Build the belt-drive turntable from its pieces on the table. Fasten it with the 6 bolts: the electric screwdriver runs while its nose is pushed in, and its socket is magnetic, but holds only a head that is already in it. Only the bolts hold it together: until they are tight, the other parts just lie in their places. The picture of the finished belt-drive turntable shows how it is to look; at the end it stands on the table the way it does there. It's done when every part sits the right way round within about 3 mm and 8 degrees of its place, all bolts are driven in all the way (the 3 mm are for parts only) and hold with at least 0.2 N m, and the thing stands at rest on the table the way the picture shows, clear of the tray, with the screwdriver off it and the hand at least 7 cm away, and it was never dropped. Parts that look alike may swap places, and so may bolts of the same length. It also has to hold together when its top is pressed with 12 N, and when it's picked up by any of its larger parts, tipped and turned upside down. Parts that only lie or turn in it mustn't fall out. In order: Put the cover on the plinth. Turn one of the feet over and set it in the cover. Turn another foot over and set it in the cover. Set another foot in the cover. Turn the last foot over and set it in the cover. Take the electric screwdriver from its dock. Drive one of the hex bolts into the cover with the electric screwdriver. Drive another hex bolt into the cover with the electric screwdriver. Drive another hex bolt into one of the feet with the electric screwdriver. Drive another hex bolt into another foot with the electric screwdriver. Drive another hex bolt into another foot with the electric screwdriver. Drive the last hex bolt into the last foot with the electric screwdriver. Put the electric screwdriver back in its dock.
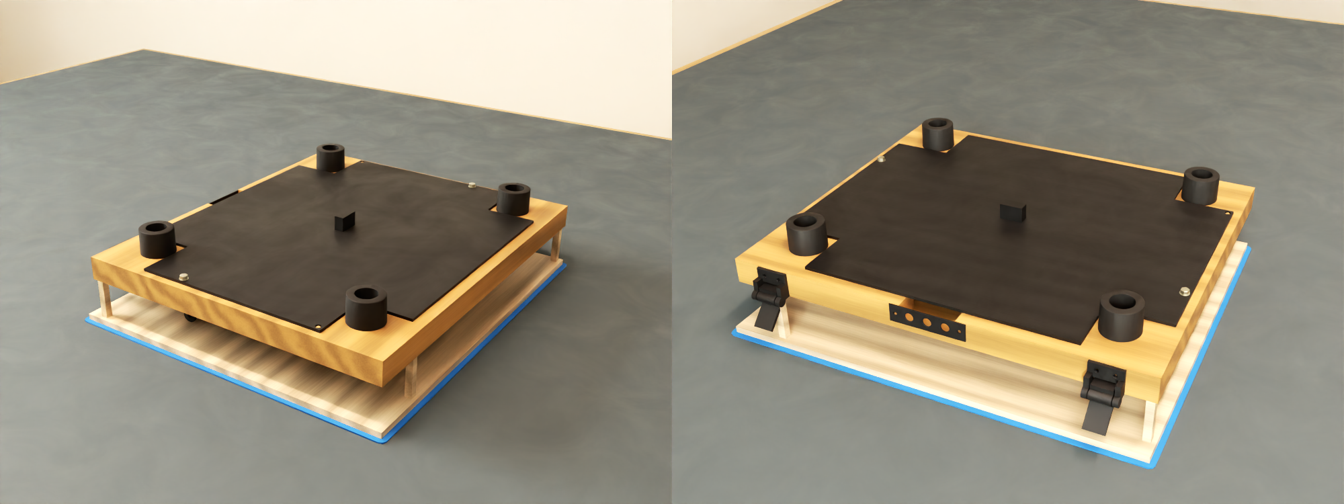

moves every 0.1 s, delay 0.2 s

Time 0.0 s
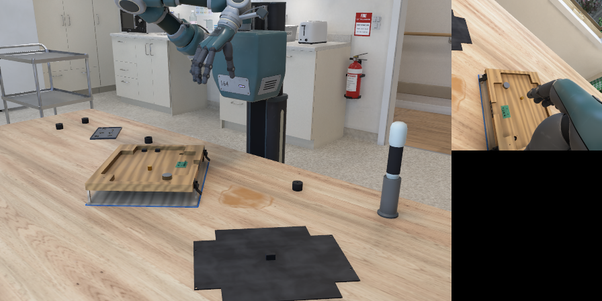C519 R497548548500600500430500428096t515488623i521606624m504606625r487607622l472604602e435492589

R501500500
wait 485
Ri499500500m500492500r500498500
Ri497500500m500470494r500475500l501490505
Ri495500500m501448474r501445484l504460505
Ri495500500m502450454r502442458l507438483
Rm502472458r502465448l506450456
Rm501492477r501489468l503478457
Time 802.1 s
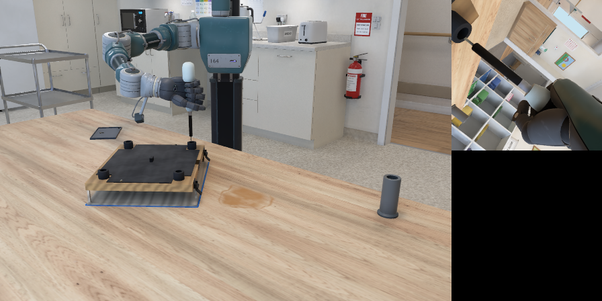C519 R486566545571509430568514572000t535564603i520538567m505537567r491533563l478532559e409536635

hold
hold
hold
hold
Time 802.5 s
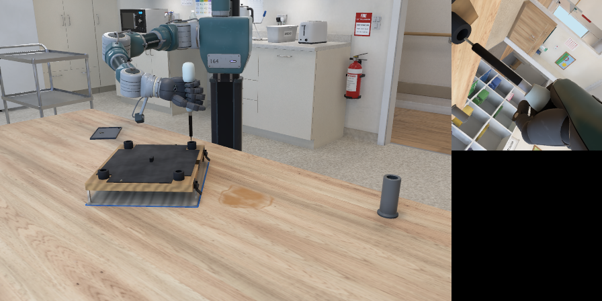C519 R486566546571509430568514572000t535564603i520538567m505537567r491533563l478532559e409536635

hold
hold
Rm500508493
Rr498509492
hold
hold
hold
Rr499509492
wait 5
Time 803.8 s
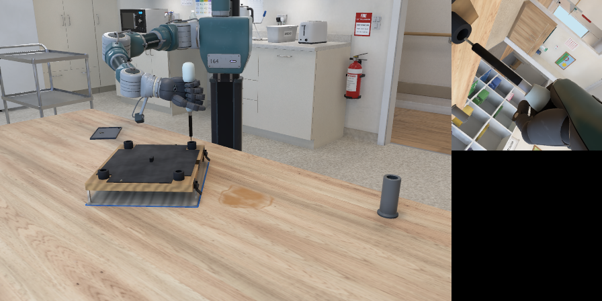C519 R486566546571509430568514572000t535564603i520538567m505537567r490533563l478532559e409536635

hold
hold
hold
Rr500509492
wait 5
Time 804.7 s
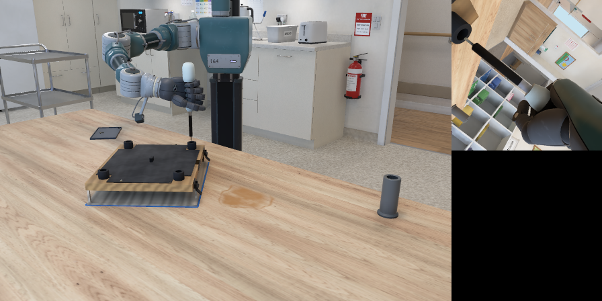C519 R486566546571509430568514572000t535564603i520538567m505537567r491533563l478532559e409536635

Rr499509492
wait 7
Rr498509492
hold
hold
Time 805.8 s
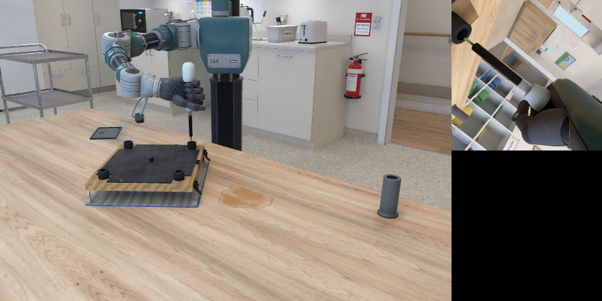C519 R486566546571509430568514572000t535564603i520538567m505537567r490533563l478532559e409536635

Rl500508489
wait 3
Rr499509493
hold
hold
Rm500508494
hold
Rr500509492
hold
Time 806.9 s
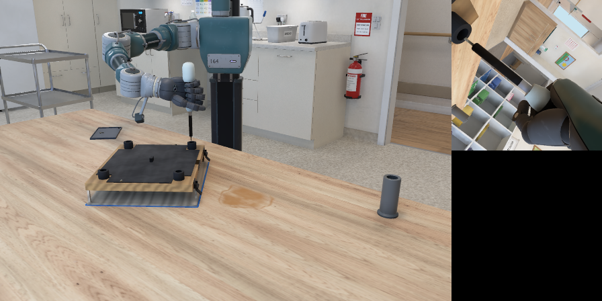C519 R486566546571509430568514572000t535564603i520538567m506537567r490533563l478532559e409536635

hold
hold
hold
Rr499509492
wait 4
Ri501508489
hold
hold
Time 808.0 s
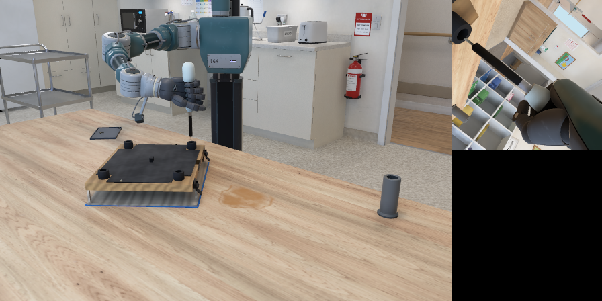C519 R486566546571509430568514572000t535564603i520538567m506537567r491533563l478532559e409536635

Rm500508493
hold
Rr498509492
hold
Ri500508490
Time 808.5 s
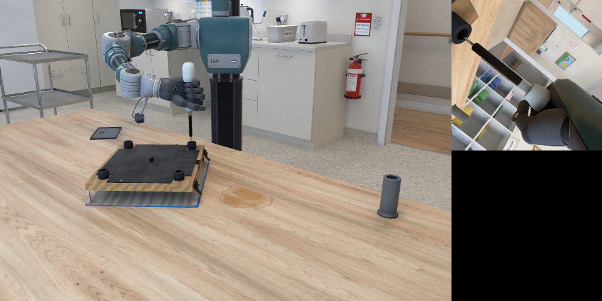C519 R486566546571509430568514572000t535564603i520538567m506537567r490533563l478532559e409536635

hold
hold
hold
Rr499509492
hold
Ri501508490
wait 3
Rr500509492
hold
hold
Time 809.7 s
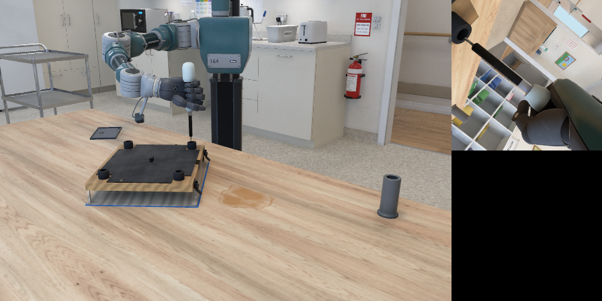C519 R486566546571509430568514572000t535564603i520538567m505537567r491533563l478532559e409536635

hold
Rm499508494
hold
hold
Rr499509493
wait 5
Rm500508493
hold
Rr498509492
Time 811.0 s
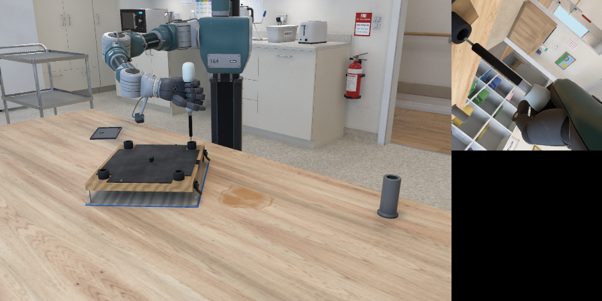C519 R486566546571509430568514572000t535564603i520538567m505537567r490533563l478532559e409536635

hold
hold
Rm500508494
Rr499509492
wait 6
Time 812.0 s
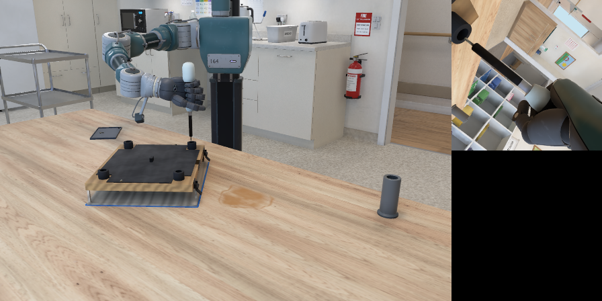C519 R486566546571509430568514572000t535564603i520538567m505537567r490533563l478532559e409536635

Rr500509492
Rl501508488
Ri501508491
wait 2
Rl500508489
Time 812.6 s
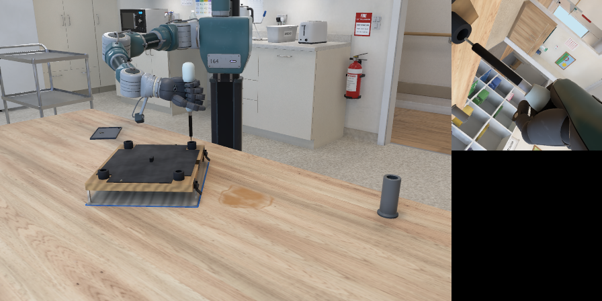C519 R486566546571509430568514572000t535564603i520538567m505537567r491533563l478532559e409536635

hold
Rr499509493
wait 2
Ri500508490
hold
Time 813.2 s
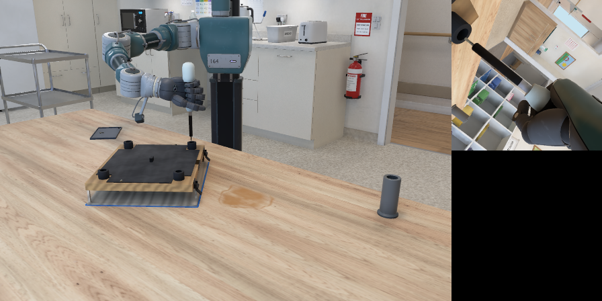C519 R486566546571509430568514572000t535564603i520538567m505537567r491533563l478532559e409536635

Rr498509492
hold
R501500501
R502505502501500501500m500508493
R503508503
R502509503
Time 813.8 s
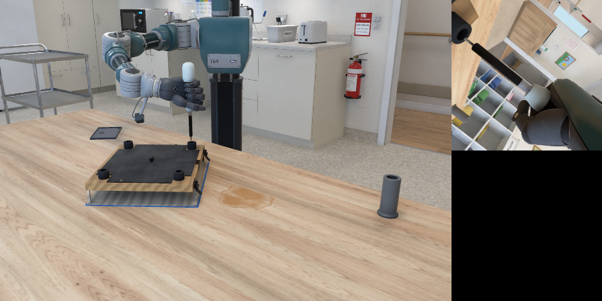C519 R486567546571510430568514572000t535564603i520538567m505537567r490533563l478532559e409536635

R501507502
R501504501
Rr499509493
hold
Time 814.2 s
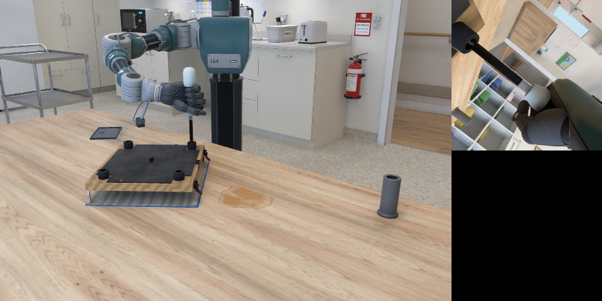C519 R486570546571510430568514572000t535564603i520538567m506537567r490533563l478532559e409538635

hold
Rr500509492
Rl501508490
hold
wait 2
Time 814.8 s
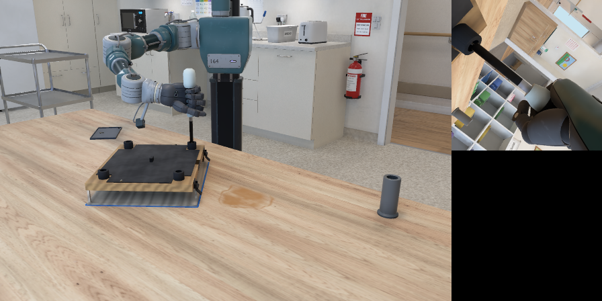C519 R486570546571510430568514572000t535564603i520538567m506537567r491533563l478532559e409538635

Rm500508494
Ri501508490
Rl500508490
Rr499509493
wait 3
R501500501r498509492
R502501501
R502502501l500508489
